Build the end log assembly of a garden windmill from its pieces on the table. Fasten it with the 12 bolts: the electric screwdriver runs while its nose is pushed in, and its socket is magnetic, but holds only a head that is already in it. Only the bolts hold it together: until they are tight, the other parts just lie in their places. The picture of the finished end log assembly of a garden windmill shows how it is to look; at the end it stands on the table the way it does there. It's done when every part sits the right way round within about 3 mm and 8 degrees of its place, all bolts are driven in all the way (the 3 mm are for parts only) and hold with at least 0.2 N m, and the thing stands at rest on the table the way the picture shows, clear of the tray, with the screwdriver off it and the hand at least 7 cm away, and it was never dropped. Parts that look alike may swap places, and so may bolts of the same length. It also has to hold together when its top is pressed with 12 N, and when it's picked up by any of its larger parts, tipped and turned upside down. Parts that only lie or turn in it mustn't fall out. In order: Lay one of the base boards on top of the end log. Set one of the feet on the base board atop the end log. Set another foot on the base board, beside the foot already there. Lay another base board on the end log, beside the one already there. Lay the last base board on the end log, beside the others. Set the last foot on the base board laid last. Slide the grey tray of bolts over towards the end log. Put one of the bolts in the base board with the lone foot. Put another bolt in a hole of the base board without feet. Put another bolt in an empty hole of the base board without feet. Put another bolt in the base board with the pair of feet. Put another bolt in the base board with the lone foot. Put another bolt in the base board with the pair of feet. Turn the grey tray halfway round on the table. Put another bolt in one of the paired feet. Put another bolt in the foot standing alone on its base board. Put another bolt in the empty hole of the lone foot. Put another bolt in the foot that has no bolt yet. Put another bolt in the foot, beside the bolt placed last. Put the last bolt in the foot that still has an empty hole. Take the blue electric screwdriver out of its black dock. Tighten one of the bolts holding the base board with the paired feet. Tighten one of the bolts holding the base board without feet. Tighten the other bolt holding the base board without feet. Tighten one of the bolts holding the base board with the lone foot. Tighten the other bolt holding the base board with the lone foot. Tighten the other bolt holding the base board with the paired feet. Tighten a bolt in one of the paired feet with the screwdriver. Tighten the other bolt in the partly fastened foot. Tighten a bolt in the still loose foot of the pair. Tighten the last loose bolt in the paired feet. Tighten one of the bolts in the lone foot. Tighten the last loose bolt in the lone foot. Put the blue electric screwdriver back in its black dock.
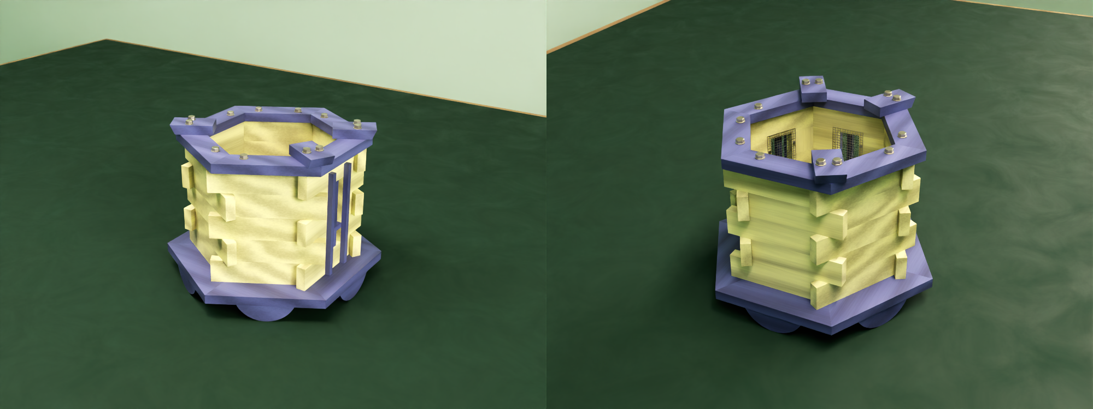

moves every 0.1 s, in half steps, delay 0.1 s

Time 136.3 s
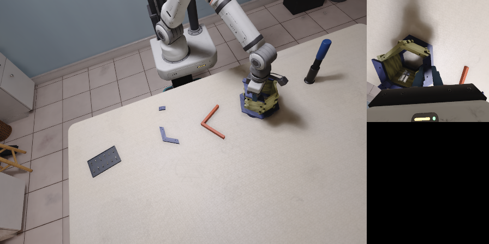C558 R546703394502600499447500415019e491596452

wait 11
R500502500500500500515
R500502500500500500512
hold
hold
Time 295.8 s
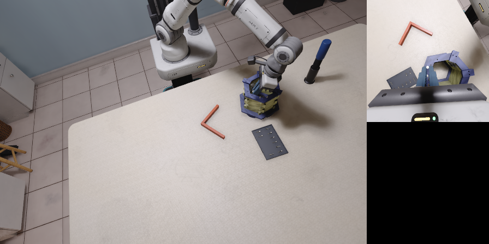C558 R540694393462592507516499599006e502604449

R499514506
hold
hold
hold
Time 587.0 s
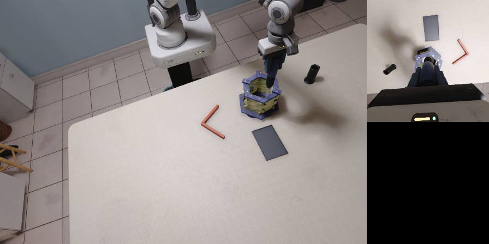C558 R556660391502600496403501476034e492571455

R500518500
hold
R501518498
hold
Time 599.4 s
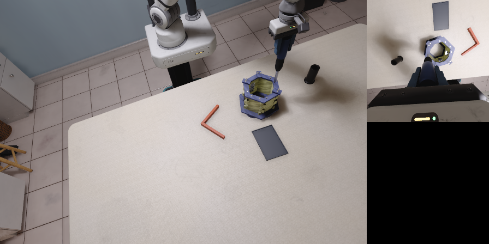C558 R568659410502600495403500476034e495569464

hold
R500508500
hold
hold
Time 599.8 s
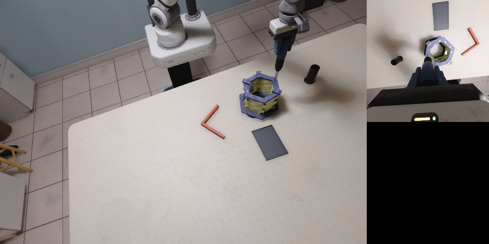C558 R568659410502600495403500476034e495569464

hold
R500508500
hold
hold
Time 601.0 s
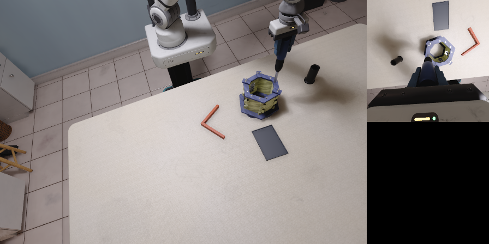C558 R568660410501600495403500476034e495569463

R500512500
hold
R501512498
R501514498
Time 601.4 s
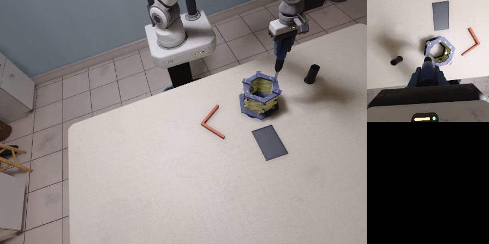C558 R568660410501600495403500476034e495569463

R500514500
R500514500
R500516500
R501516498
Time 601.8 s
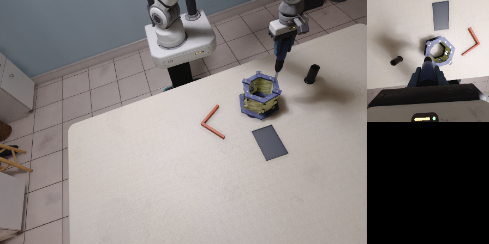C558 R568660410502600495403500476034e495569463

R501518498
hold
hold
hold
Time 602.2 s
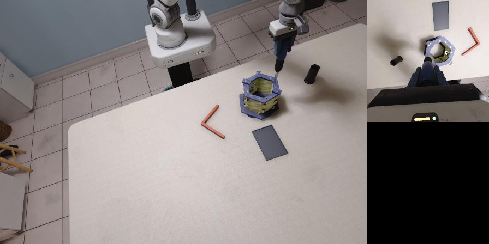C558 R568660410501600495403500476034e495569463

R500518500
hold
hold
hold
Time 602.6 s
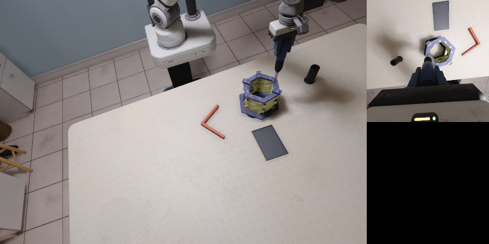C558 R568660410502600495403500476034e495569463

hold
hold
hold
hold
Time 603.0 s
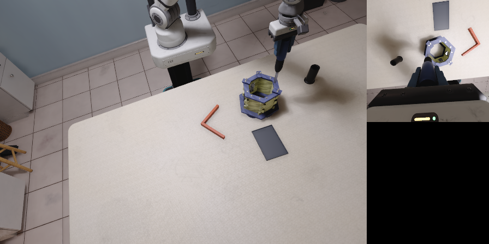C558 R568660410502600495403500476034e495569463

hold
hold
R503512499
R504500502499500502500
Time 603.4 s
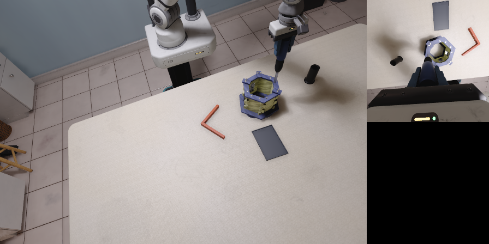C558 R568660410502600495403500476034e495569463

R507492504496500503500
R508492506495500504500
R511498505495500504500
R514498507496500507500
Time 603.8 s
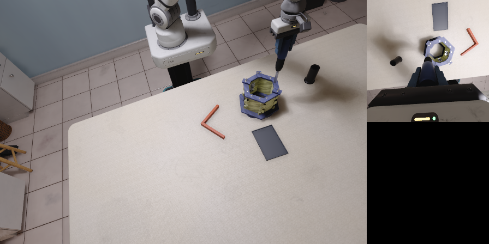C558 R570659411498600493403497476034e497570464

R518498509494500508500
R520500510493500510500
R521500511492500512500
R523502512491500513500
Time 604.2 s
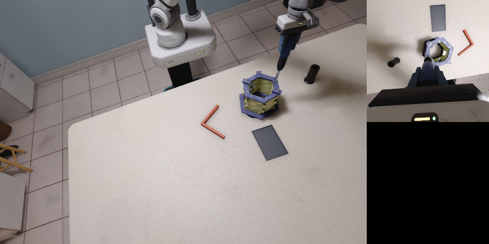C558 R573660413490599489404487477034e503573465

R523504512491500513500
R522504514491500513500
R520504513491500513500
R519504512491498513500
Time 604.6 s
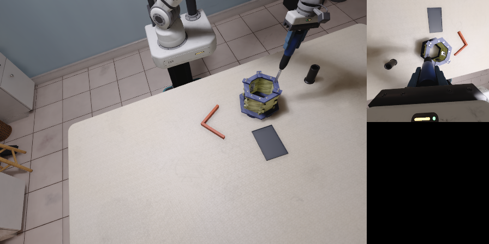C558 R578661416479596483406475478034e510578466

R519506512492498512500
R517506511492500512500
R516504508495500511500
R512502506495500509500
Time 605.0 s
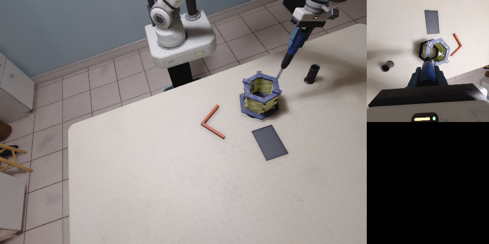C558 R582663418470593477409465480034e517583467

R506500505495500506500
R503496504495500504500
R499488502
R493478496501500498500
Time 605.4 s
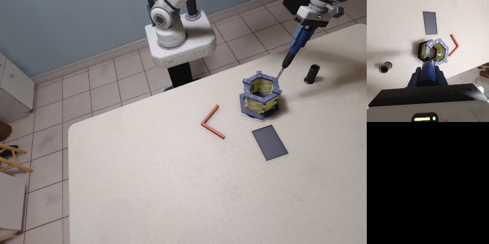C558 R583663419466590475410461481034e518584467

R485470494504500493500
R477466493508500488500
R470470493510502485500
R463478494512502481500
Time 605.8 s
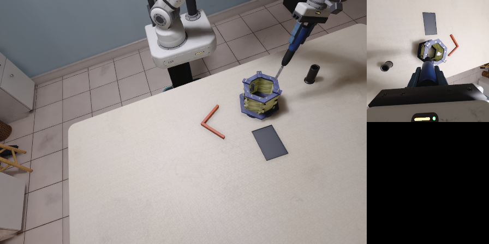C558 R580657418472594478408467479034e511578467

R457484496514500478500
R454488497515500476500
R457494496514500478500
R462500496513500480500
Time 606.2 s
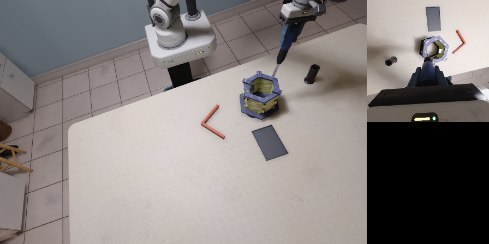C558 R571654417488599488404486477034e497569468

R470504498509500482500
R479506498506500488500
R489506499504500493500
hold
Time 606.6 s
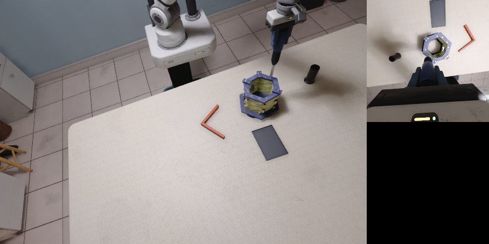C558 R565655416500600495403499477034e491566468

hold
hold
hold
hold
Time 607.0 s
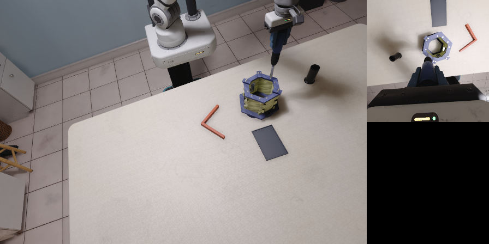C558 R565656416501600495403500477034e491566468

hold
R499498502501500498500
hold
hold
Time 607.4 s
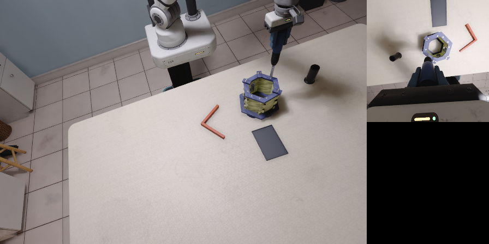C558 R565656416501600496403500477034e490566468

R500496500
hold
hold
hold
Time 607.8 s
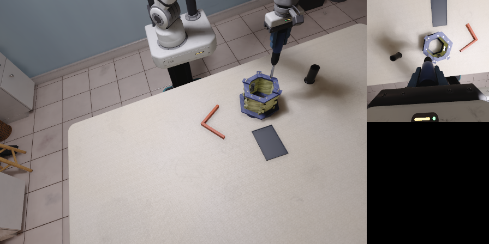C558 R565656416501600496403500477034e490566468

hold
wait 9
R499500502
R501502503
R501504503
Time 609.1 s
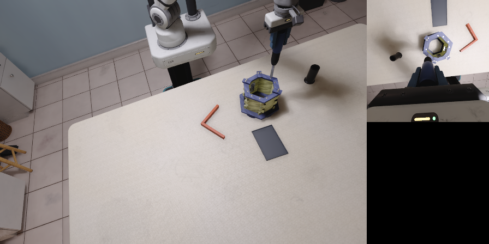C558 R565656416501600496403500477034e491566468

R500504500
R500504500
R500504500
R499504502
